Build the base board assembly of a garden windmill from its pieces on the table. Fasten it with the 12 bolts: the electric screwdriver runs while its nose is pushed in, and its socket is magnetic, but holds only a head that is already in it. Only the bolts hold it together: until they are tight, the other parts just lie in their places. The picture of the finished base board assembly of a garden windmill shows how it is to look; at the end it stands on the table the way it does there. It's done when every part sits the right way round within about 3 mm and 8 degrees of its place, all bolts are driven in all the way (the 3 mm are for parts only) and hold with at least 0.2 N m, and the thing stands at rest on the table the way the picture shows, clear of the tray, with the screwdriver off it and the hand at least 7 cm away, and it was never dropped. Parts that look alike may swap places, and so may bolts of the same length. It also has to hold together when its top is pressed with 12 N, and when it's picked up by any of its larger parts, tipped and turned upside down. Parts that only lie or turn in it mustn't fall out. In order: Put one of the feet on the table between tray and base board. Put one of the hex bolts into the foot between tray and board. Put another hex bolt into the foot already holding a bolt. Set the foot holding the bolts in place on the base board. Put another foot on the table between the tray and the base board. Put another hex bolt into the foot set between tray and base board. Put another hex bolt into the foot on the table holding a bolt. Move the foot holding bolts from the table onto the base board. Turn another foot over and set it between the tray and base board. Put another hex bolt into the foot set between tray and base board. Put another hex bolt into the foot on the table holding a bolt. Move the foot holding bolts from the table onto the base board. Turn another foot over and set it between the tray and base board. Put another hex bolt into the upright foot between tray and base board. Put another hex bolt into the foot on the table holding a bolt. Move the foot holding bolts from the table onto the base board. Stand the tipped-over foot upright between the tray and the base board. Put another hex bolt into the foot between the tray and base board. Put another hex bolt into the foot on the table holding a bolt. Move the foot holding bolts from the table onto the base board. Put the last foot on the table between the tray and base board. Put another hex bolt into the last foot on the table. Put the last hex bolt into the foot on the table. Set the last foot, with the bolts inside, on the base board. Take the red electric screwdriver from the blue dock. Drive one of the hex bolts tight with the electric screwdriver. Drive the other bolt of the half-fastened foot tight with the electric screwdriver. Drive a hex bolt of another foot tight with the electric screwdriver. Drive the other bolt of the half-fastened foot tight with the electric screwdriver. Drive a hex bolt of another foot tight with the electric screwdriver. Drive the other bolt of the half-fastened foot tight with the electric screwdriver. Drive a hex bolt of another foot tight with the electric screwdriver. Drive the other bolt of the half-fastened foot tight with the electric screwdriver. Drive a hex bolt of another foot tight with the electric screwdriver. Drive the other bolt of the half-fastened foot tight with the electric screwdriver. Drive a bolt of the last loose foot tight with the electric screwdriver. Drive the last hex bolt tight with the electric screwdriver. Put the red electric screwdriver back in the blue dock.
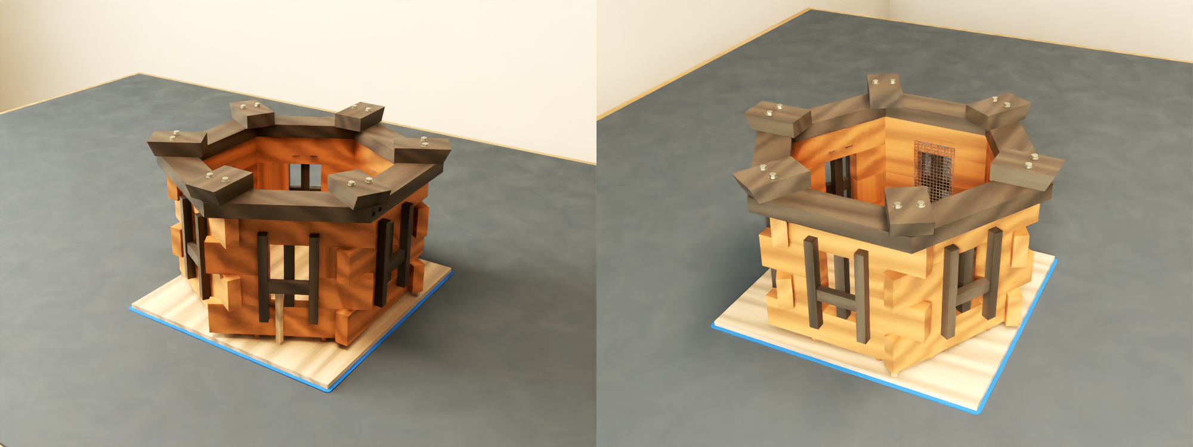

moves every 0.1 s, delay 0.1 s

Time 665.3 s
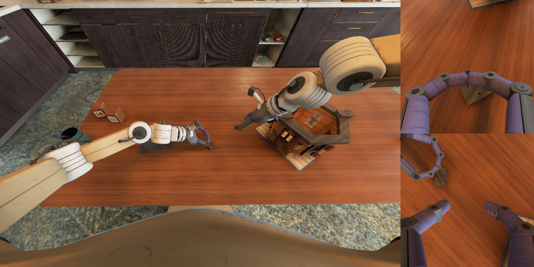C555 R541598334467588535569497572048t500468646i500532646e612514290 L513631339576555534539503408000t500507630i500494630e413585283 E500555

L510512498
L504512498
L501508498
L499504499
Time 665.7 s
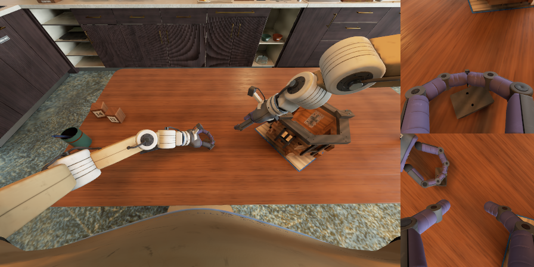C555 R541598334467588535569497572048t500468646i500532646e612514290 L516636339578552535541500409000t500507630i500494630e416588281 E500555

hold
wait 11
L499500498
L498501498
L496502498
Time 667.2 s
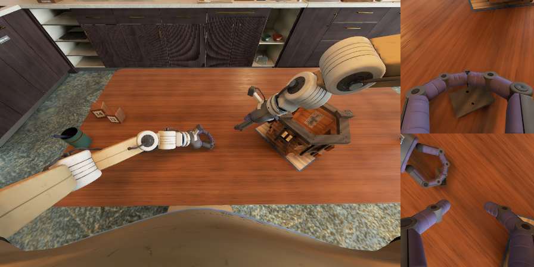C555 R541598334467588535569497572048t500468646i500532646e612514290 L516637339578552535541500409000t500507630i500494630e416589281 E500555

L496502499
L497501499
hold
hold
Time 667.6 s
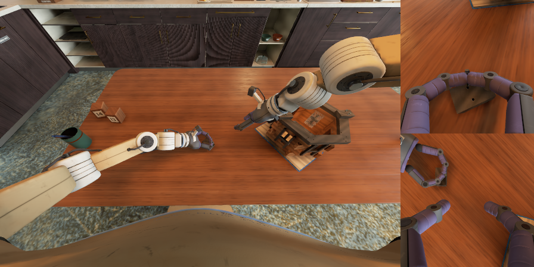C555 R541598334467588535569497572048t500468646i500532646e612514290 L515638338578552535541500409000t500507630i500494630e416589280 E500555

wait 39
L499500499
L499502499501500499500
L500502499502500497500
L499501499503500494500
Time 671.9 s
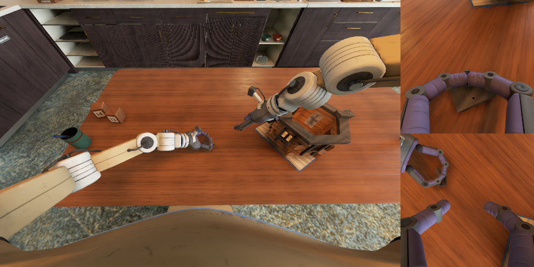C555 R541598334467588535569497572048t500468646i500532646e612514290 L515639339579551536541500409000t500507630i500494630e416590279 E500555

L498500498504500492500
L497500498505500490500
L498501498505500488500
L498501498506500487500
